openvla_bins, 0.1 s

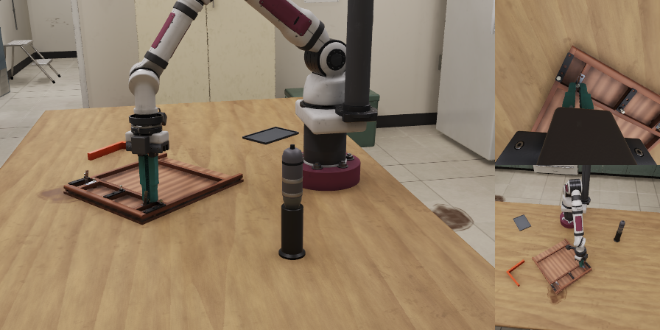R -206 65 1238, 1 97 24, -95 -7 30, 7. Camera 1254, -2 -95 -33

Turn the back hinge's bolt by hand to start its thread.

129 128 128 128 159 136 24
